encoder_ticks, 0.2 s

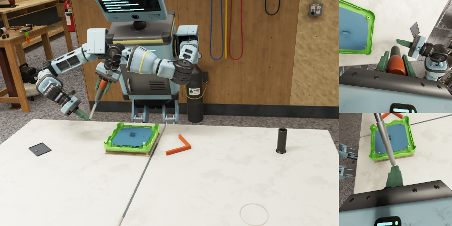R joints 49 70 -39 114 -69 63 -65, 397 -248 151, 1 73 -68, 100 -1 0, 0. L joints 104 4 -71 101 82 -81 95, 395 -146 304, 2 -49 -87, 1 -87 49, 35. Torso joints 446. Base. Camera 1838 442 868, -89 -16 -42, -15 99 -7
2604,2845,1600,3350,1261,2764,1306,0,3229,2092,1243,3192,2979,1127,3125,35,446,0,0,2048

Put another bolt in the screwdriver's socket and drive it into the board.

2605,2848,1602,3350,1265,2766,1305,0,3229,2093,1244,3194,2979,1129,3125,0,446,0,0,2048
